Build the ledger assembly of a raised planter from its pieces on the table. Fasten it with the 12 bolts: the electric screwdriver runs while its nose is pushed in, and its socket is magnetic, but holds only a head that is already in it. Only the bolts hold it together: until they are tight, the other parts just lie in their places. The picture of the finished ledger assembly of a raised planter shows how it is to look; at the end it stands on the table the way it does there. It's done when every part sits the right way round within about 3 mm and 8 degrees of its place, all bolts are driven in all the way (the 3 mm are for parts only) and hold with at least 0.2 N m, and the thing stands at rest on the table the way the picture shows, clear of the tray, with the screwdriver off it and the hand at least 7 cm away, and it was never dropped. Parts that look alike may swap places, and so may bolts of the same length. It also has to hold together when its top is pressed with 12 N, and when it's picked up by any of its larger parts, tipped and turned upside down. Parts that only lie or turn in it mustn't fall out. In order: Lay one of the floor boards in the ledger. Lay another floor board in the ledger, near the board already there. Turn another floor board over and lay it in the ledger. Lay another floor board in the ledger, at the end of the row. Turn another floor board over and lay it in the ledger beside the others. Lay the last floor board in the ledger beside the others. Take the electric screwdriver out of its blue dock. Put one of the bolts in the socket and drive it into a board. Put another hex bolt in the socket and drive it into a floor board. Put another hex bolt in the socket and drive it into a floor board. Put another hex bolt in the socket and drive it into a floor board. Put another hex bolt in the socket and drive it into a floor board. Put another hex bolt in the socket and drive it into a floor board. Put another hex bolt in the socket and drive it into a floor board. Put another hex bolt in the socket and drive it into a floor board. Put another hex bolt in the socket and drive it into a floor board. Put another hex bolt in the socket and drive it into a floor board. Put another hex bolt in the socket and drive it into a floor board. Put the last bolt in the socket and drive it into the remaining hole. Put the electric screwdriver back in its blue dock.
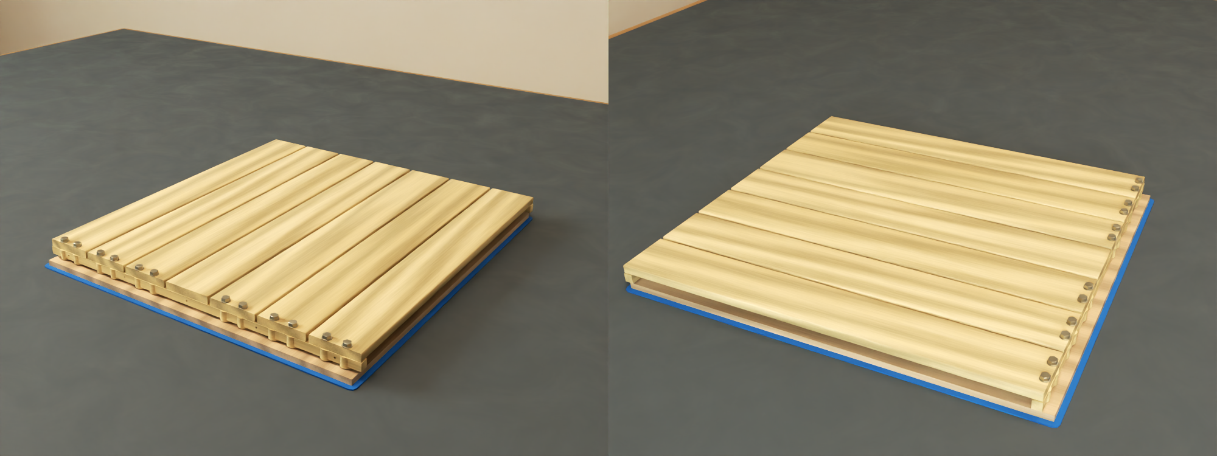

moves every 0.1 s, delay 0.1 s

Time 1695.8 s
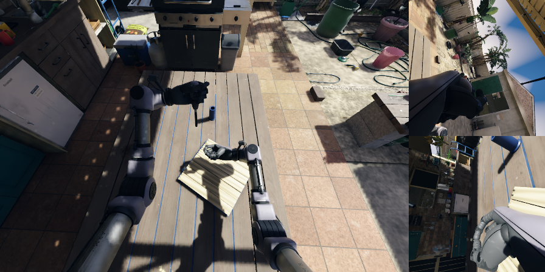C560 R499664319410480461456552574000t517541608i521553609m505545563r488543556l472540551e553647238 L503587343579469446439480423000t535437603i521463569m505464568r489468563l474467557e447622270 E500560

Li497492487m504492490r503488492l502491492
Li497492487m504493490r503488492l502491492
Li497492487m504493490r503488492l502491492
Li497492487m504492490r503488492l502491492
Li497492488m504492490r503488492l502491492
Li497492488m504492490r503488492l502491492
Li497492487m504493490r503488492l502491492
Li497492487m504493490r503488492l502491492
Li497492487m504492490r503488492l502491492
Li497492487m504492490r503488492l502491492
Li497492487m504492490r503488492l502491492
Li497492487m504493490r503488492l502491492
Rt500504499 Li497492487m504493490r503488493l502491492
Li497492488m504492490r503488493l502491492
Li497492487m504492490r503488492l502491492
Li497492487m504492490r503488492l502491492
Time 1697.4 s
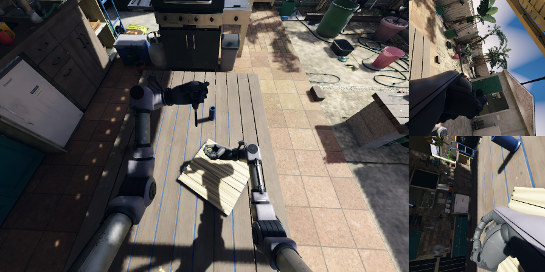C560 R499664319410480461456552574000t516541608i521553609m505545563r488543556l472540551e553647238 L503587343579469446439480423000t535437603i521463569m505464568r489467563l474467557e447622270 E500560

Li497492487m504493490r503488492l502491492
Li497492487m504493490r503488492l502491492
Li497492487m504493490r503488492l502491492
Li497492487m504492490r503488492l502491492
Li497492487m504492490r503488492l502491492
Li497492487m504492490r503488492l502491492
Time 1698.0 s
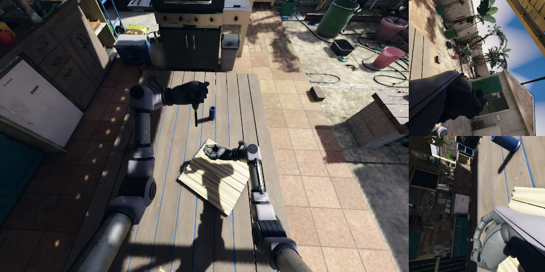C560 R499664319410480461456552574000t516541608i521553609m505545563r488543556l472540551e553647238 L503587343579469446439480423000t535437603i521463569m505464568r489468563l474467557e447622270 E500560

Li497492487m504493490r503488492l502491492
Li497492488m504493490r503488492l502491492
Li497492488m504493490r503488492l502491492
Li497492487m504492490r503488492l502491492
Li497492487m504492490r503488492l502491492
Rt501504498 Li497492487m504492490r503488492l502491492
Li497492487m504493490r503488492l502491492
Li497492487m504493490r503488492l502491492
Li497492487m504493490r503488492l502491492
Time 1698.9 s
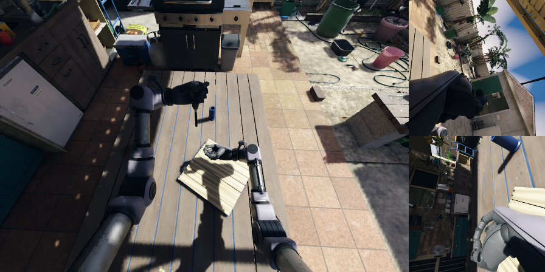C560 R499664319410480461456552574000t516541608i521553609m505545563r488543556l472540551e553647238 L503587343579469446439480423000t535437603i521463569m505464568r489468563l474467557e447622270 E500560

Li497492487m504492490r503488492l502491492
Li497492487m504492490r503488492l502491492
Li497492487m504492490r503488492l502491492
Li497492488m504493490r503488492l502491492
Li497492488m504493490r503488492l502491492
Li497492487m504493490r503488492l502491492
Li497492487m504492490r503488492l502491492
Li497492487m504492490r503488492l502491492
Li497492487m504493490r503488492l502491492
Li497492487m504493490r503488492l502491492
Li497492487m504493490r503488492l502491492
Li497492487m504492490r503488492l502491492
Li497492487m504492490r503488492l502491492
Li497492488m504493490r503488492l502491492
Li497492488m504493490r503488492l502491492
Li497492487m504493490r503488492l502491492
Li497492487m504492490r503488492l502491492
Li497492487m504492490r503488492l502491492
Li497492487m504493490r503488492l502491492
Li497492487m504493490r503488492l502491492
Li497492487m504493490r503488492l502491492
Li497492487m504492490r503488492l502491492
Li497492487m504492490r503488492l502491492
Li497492487m504493490r503488492l502491492
Li497492488m504493490r503488492l502491492
Li497492488m504493490r503488492l502491492
Li497492487m504492490r503488492l502491492
Li497492487m504492490r503488492l502491492
Li497492487m504493490r503488492l502491492
Li497492487m504493490r503488492l502491492
Li497492487m504493490r503488492l502491492
Li497492487m504492490r503488492l502491492
Rt502504498 Li497492487m504492490r503488492l502491492
Li497492487m504493490r503488492l502491492
Li497492487m504493490r503488492l502491492
Li497492488m504493490r503488492l502491492
Li497492488m504492490r503488492l502491492
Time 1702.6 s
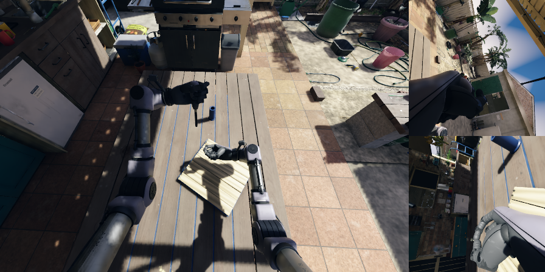C560 R499664319410480461456552574000t516541608i521553609m505545563r488543556l472540551e553647238 L503587343579469446439480423000t535437603i521463569m505464568r489468563l474467557e447622270 E500560

Li497492487m504492490r503488492l502491492
Li497492487m504493490r503488492l502491492
R498498504 L500504498500503499500i497492487m504493490r503488492l502491492
R493493513500498500500 L500515494500509497500i497492487m504493490r503488492l502491492
R488489520499497501500 L499523491500513496500i497492487m504492490r503488492l502491491
R487486523499497501500 L499526489501515495500i497492487m504492490r503488492l502491491
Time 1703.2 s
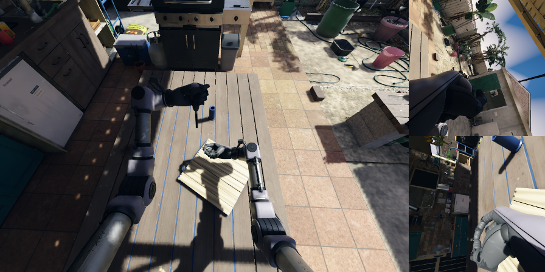C560 R498663321411480460455552573000t516541608i521553609m505545563r488543556l472540551e552645242 L503590342574467442434481427000t535437603i521463569m505464568r489468563l474467557e447621271 E500560

R489487519 L499528488501516495500i497492488m504493490r503488492l502491492
R494488514500499500500 L500527489501516495500i497492488m504493490r503488492l502491492
R497490508 L499520491500513496500i497492488m504492490r503488492l502491492
L499509495i497492487m504492490r503488492l502491492
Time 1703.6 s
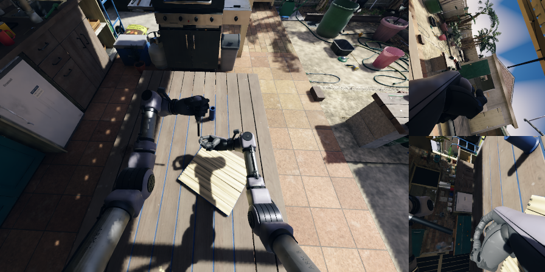C560 R494657330412478457452552571000t516541608i521553609m505545563r488543556l472540551e549639252 L501603336554461425417488446000t535437603i521463569m505464568r489468563l474467557e447611277 E500560

R500499500 Li497492487m504492490r503488492l502491492
Li497492487m504493490r503488492l502491492
Li497492488m504493490r503488492l502491492
L500499501501500500500i497492488m504492490r503488492l502491492
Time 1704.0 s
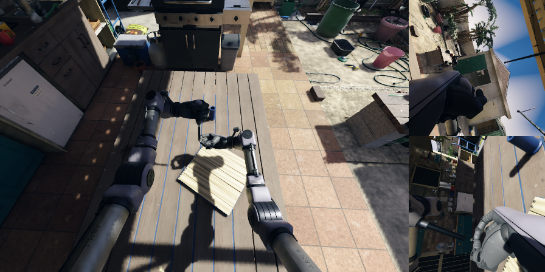C560 R493656330412479457452552571000t516541608i521553609m505545563r488543556l472540551e549639252 L501605335551460424415489449000t535437603i521463569m505464568r489468563l474467557e447611278 E500560

L500499500i497492487m504492490r503488492l502491492
Li497492487m504492490r503488492l502491492
Li497492487m504493490r503488492l502491492
Li497492488m504493490r503488492l502491492
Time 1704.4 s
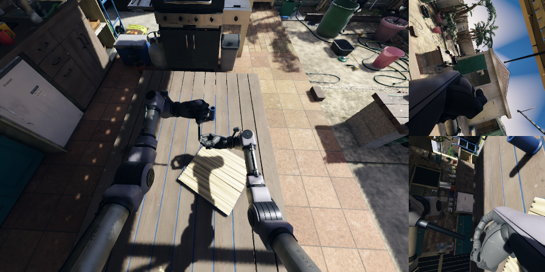C560 R494656330412479457452552571000t516541608i521553609m505545563r488543556l472540551e549639252 L501604335551461424415489449000t535437603i521463569m505464568r489468563l474467557e447611278 E500560

Rt501504498 Li497492488m504492490r503488492l502491492
Li497492487m504492490r503488492l502491492
Li497492487m504492490r503488492l501491493
Li497492487m504492490r503488492l501491493
Li497492488m504493490r503488492l501491493
Li497492487m504493490r503488492l502491492
Li497492487m504493490r503488492l502491492
Li497492487m504492490r503488492l502491492
Li497492487m504492490r503488492l502491492
Li497492487m504493490r503488492l502491492
Li497492487m504493490r503488492l502491492
Li497492487m504493490r503488492l502491492
Li497492487m504492490r503488492l502491492
Li497492487m504492490r503488492l502491492
Li497492487m504492490r503488492l502491492
Li497492488m504493490r503488492l502491492
Li497492488m504493490r503488492l502491492
Li497492487m504493490r503488492l502491492
Li497492487m504492490r503488492l502491492
Li497492487m504492490r503488492l502491492
Li497492487m504492490r503488492l502491492
Li497492487m504493490r503488492l502491492
Li497492487m504493490r503488492l502491492
Li497492488m504493490r503488493l502491492
Li497492488m504492490r503488493l502491492
Li497492487m504492490r503488492l502491492
Li497492487m504493490r503488492l502491492
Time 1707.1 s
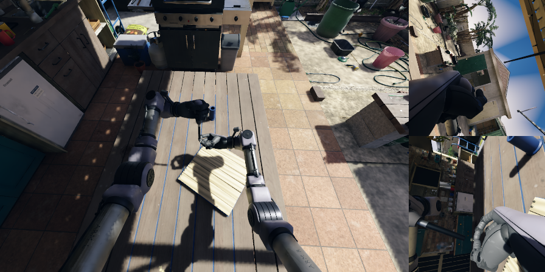C560 R494656330412479457452552571000t516541608i521553609m505545563r488543556l472540551e549639252 L501604335551461424415489449000t535437603i521463569m505464568r489468563l474467557e447611278 E500560

Li497492487m504493490r503488492l502491492
Li497492487m504493490r503488492l502491492
Li497492487m504492490r503488492l502491492
Li497492487m504492490r503488492l502491492
Li497492487m504492490r503488492l502491492
Li497492487m504493490r503488492l502491492
Li497492487m504493490r503488492l502491492
Li497492487m504493490r503488492l502491492
Li497492487m504492490r503488492l502491492
Li497492488m504492490r503488492l502491492
Li497492488m504492490r503488492l502491492
Li497492487m504493490r503488492l502491492
Li497492487m504493490r503488492l502491492
Li497492487m504493490r503488492l502491492
Li497492487m504492490r503488492l502491492
R500498500 Li497492487m504492490r503488492l502491492
R499495500 Li497492487m504492490r503488492l502491492
R498494501 Li497492487m504493490r503488492l502491492
R498493501 Li497492488m504493490r503488492l502491492
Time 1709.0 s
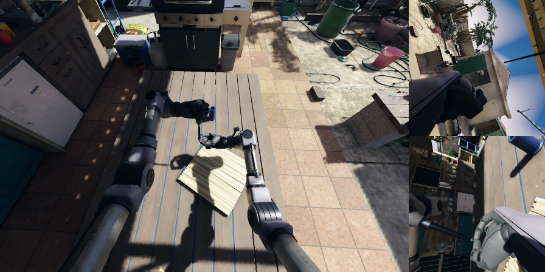C560 R493655330412479457452552571000t516541608i521553609m505545563r488543556l472540551e549639252 L501604335551461424415489449000t535437603i521463569m505464568r489468563l474467557e447611278 E500560

R499495501 Li497492488m504493490r503488492l502491492
Li497492487m504492490r503488492l502491492
Li497492487m504492490r503488492l502491492
Li497492487m504493490r503488492l502491492
Li497492487m504493490r503488492l502491492
Li497492487m504493490r503488492l502491492
Li497492487m504492490r503488492l502491492
Li497492487m504492490r503488492l502491492
Li497492487m504492490r503488492l502491492
Li497492488m504493490r503488492l502491492
Li497492488m504493490r503488492l502491492
Li497492487m504493490r503488492l502491492
Li497492487m504492490r503488492l502491492
R500501500 Li497492487m504492490r503488492l502491492
Li497492487m504493490r503488492l502491492
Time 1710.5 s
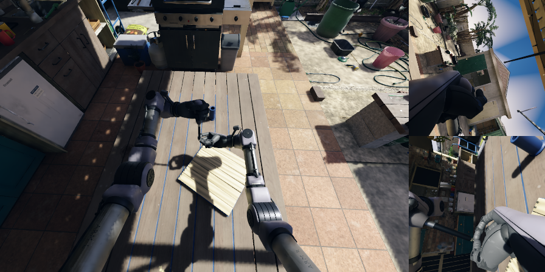C560 R493654331412479457452552571000t516541608i521553609m505545563r488543556l472540551e549639252 L501604335551461424415489449000t535437603i521463569m505464568r489468563l474467557e447611278 E500560

Li497492487m504493490r503488492l502491492
Li497492487m504493490r503488492l502491492
Li497492487m504492490r503488492l502491492
Li497492488m504492490r503488492l502491492
Li497492488m504492490r503488492l502491492
Li497492487m504493490r503488492l502491492
Li497492487m504493490r503488492l502491492
Li497492487m504493490r503488492l502491492
Li497492487m504492490r503488492l502491492
Li497492487m504492490r503488492l502491492
Li497492487m504493490r503488492l502491492
R499499501 Li497492487m504493490r503488492l502491492
R499497502 Li497492488m504493490r503488492l502491492
R500497501 Li497492488m504492490r503488492l502491492
Li497492487m504492490r503488492l502491492
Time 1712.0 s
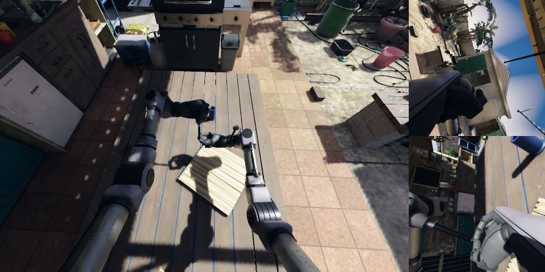C560 R493653331412479457452552571000t516541608i521553609m505545563r488543556l472540551e548639252 L501604335551461424415489449000t535437603i521463569m505464568r489468563l474467557e447611278 E500560

R500499500 Li497492487m504493490r503488492l502491492
Li497492487m504493490r503488492l502491492
Li497492487m504493490r503488492l502491492
Rt500504498 Li497492487m504492490r503488492l502491492
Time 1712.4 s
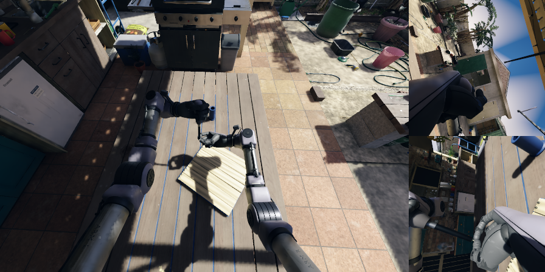C560 R493653331412479457452552571000t516541608i521553609m505545563r488543556l472540551e549639252 L501605335551461424415489449000t535437603i521463569m505464568r489468563l474467557e447611278 E500560

Li497492487m504492490r503488492l502491492
Li497492488m504493490r503488492l502491492
Li497492488m504493490r503488492l502491492
Li497492487m504493490r503488492l502491492
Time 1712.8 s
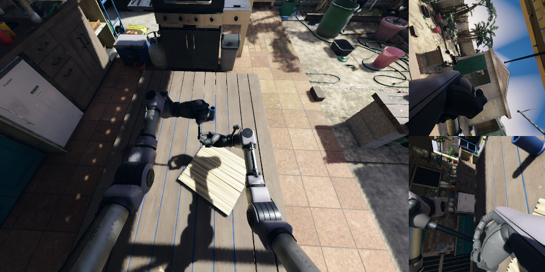C560 R493653331412479457452552571000t516541608i521553609m505545563r488543556l472540551e548639252 L501605335551460424415489449000t535437603i521463569m505464568r489468563l474467557e447611278 E500560

Li497492487m504492490r503488492l502491492
Li497492487m504492490r503488492l502491492
Li497492487m504493490r503488492l502491492
Li497492487m504493490r503488492l502491492
Li497492487m504493490r503488492l502491492
Li497492487m504492490r503488492l502491492
Li497492487m504492490r503488492l502491492
Li497492488m504493490r503488492l502491492
Li497492488m504493490r503488492l502491492
Li497492487m504493490r503488492l502491492
Li497492487m504492490r503488492l502491492
Li497492487m504492490r503488492l502491492
Li497492487m504493490r503488492l502491492
Li497492487m504493490r503488492l502491492
Li497492487m504493490r503488492l502491492
Li497492487m504492490r503488492l502491492
Li497492488m504492490r503488492l502491492
Rt501504498 Li497492488m504492490r503488492l502491492
Li497492487m504493490r503488492l502491492
Li497492487m504493490r503488492l502491492
Li497492487m504493490r503488492l502491492
Li497492487m504492490r503488492l502491492
Li497492487m504492490r503488492l502491492
Rt501503499i500496497 Li497492487m504493490r503488492l502491492
Rt500501500i500499499 Li497492487m504493490r503488492l502491492
Rt500499500i500501500 Li497492487m504493490r503488492l502491492
Li497492488m504492490r503488492l502491492
Rt500498500i500501500 Li497492488m504492490r503488492l502491492
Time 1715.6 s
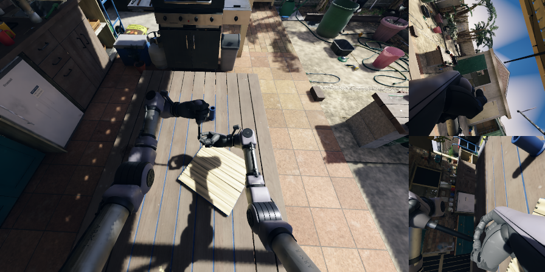C560 R493653331412479457452552571000t516540608i521554609m505545563r488543556l472540551e548639252 L501604335551461424415489449000t535437603i521463569m505464568r489468563l474467557e447611278 E500560

R500500501t500498500i500502500 Li497492487m504493490r503488492l502491492
Rt500496500i500503500 Li497492487m504493490r503488492l502491492
Rt500496500i501504500m500499504r500499503l500499503 Li497492487m504493490r503488492l502491492
Ri500503501m500499507r500498506l500498505 Li497492487m504492490r503488492l502491492
Rt499498501i500502501m500498508r500497507l501498506 Li497492487m504492490r503488492l502491492
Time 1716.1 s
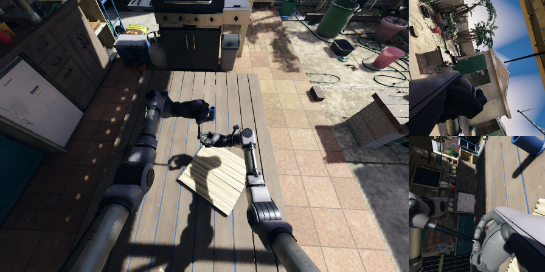C560 R493653331412479457452552571000t516536608i522557609m505544565r488542558l473539552e548639252 L501604335551461424415489449000t535437603i521463569m505464568r489468563l474467557e447611278 E500560

R501500500t499498501i500502501m500500506r500499505l500499505 Li497492487m504492490r503488492l502491492
R503502501t499496500i500503500m500500504r500500504 Li497492487m504493490r503488492l502491492
R508504502t500497500m500500503l500500502 Li497492487m504493490r503488492l502491492
R520506502m500500502r500500502 Li497492488m504493490r503488492l502491492
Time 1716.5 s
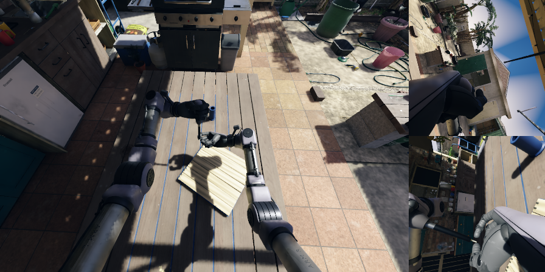C560 R494653331412479457452552571004t515533608i522560610m505544573r489540565l473538558e549639252 L501604335551461424415489449000t535437603i521463569m505464568r489468563l474467557e447611278 E500560

R531507501500499499500l500500501 Li497492488m504492490r503488492l502491492
R538509504503498496500 Li497492487m504492490r503488492l502491492
R536510508507498492500 L501501501501500500500i497492487m504493490r503488492l502491492
R527510511510497490500 L503509502504495501500i497492487m504493490r503488492l502491492
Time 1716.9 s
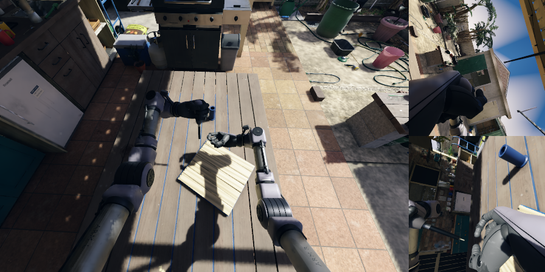C560 R507657333412484455453551572006t515532608i522561609m505544574r489540566l473538559e557637255 L501605335551461424415489448000t535437603i521463569m505464568r489468563l474467557e447611278 E500560

R517509512512496488500 L506517502506489502500i497492487m504493490r503488492l502491492
R512507512512496487500 L507522502507486503500i497492487m504492490r503488492l502491492
R509506512511496487500 L508523503508486503500i497492487m504492490r503488492l502491492
R508505513512496487500 L508524503508486503500i497492488m504492490r503488492l502491492
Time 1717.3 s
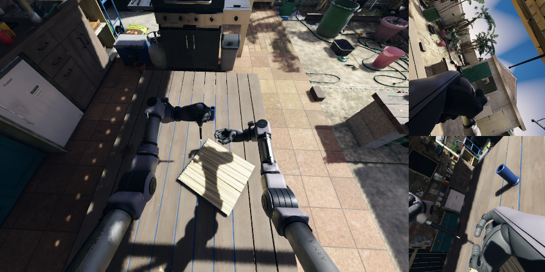C560 R515662337414508449458547578006t515532608i522561609m505544574r489540566l473538559e560631262 L504613336564469430425492435000t535437603i521463569m505464568r489468563l474467557e448618273 E500560

R508505513512496487500 L509524503508485503500i497492488m504493490r503488492l502491492
R508507511512496487500 L509524502508485503500i497492487m504493490r503488492l502491492
R508507512512496487500 L509523502508485502500i497492487m504493490r503488492l502491492
R508507512511496488500 L509524502508485502500i497492487m504492490r503488492l502491493
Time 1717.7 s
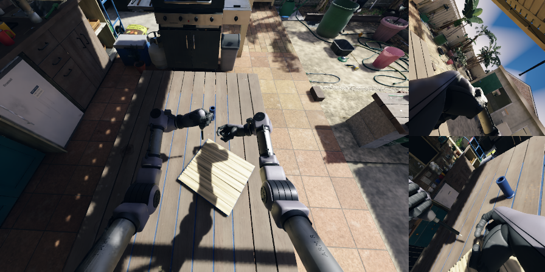C560 R519666343421533448461539583006t515532608i522561609m505544574r489540566l473538559e559626267 L509624338579480442441499419000t535437603i521463569m505464568r489468563l474467557e449627265 E500560

R508507512512496487500 L509527503507485503500i497492487m504492490r503488492l502491493
R508506512512496487500 L508530502506487503500i497492487m504493490r503488492l502491492
R507506511512496487500 L507530501505490502500i497492487m504493490r503488492l502491492
R508506512512496487500 L504530502503494501500i497492487m504493490r503488492l502491492
